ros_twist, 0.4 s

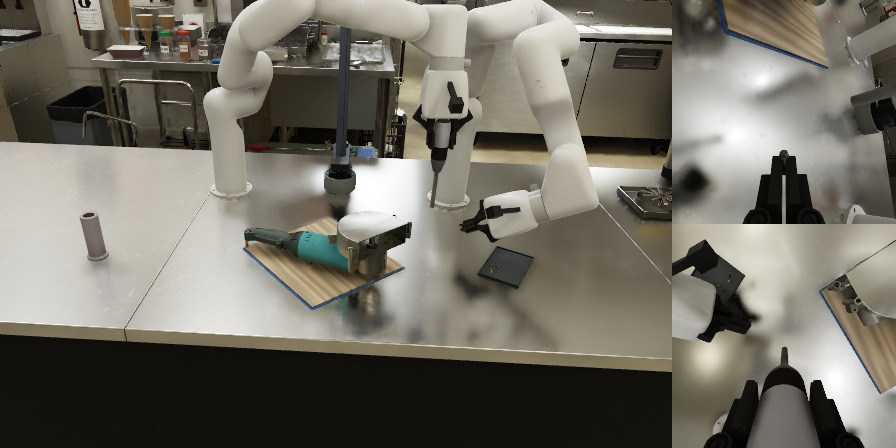R 331 240 287, 19 3 -98, 13 -99 0, 38. L 360 335 78, -26 -83 -49, -64 -24 73, 2. Camera 1468 48 674, -88 -3 -48, -5 100 3

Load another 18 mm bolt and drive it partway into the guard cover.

right_twist: {linear: {x: 0.000, y: 0.000, z: 0.000}, angular: {x: 0.00, y: 0.00, z: 0.00}}
right_gripper: {position: 0.000}
left_twist: {linear: {x: -0.011, y: -0.027, z: 0.001}, angular: {x: -0.49, y: -0.40, z: -0.25}}
left_gripper: {position: 0.000}
